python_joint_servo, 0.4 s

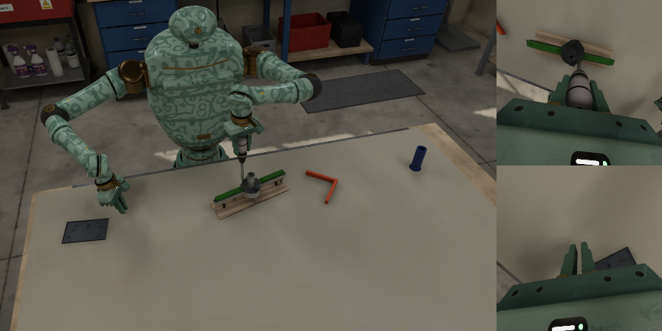R joints 70 72 -70 106 -119 87 -55, 469 -354 59, 6 21 -98, 88 -47 -4, 9. L joints 106 26 -80 103 141 -125 -44, 473 85 240, 0 0 -100, 25 -97 0, 36. Torso joints 248. Base. Camera 1556 -194 1159, -72 20 -66, 27 96 0
right.servo_j([1.218, 1.252, -1.230, 1.848, -2.077, 1.510, -0.964])
right.gripper.move(0.009)
left.servo_j([1.853, 0.461, -1.402, 1.802, 2.453, -2.185, -0.765])
left.gripper.move(0.036)
torso.move(0.248)
base.move(0.000, 0.000, 0.000)

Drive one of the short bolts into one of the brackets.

right.servo_j([1.262, 1.244, -1.295, 1.651, -2.219, 1.625, -1.100])
right.gripper.move(0.010)
left.servo_j([1.856, 0.461, -1.402, 1.802, 2.456, -2.186, -0.765])
left.gripper.move(0.026)
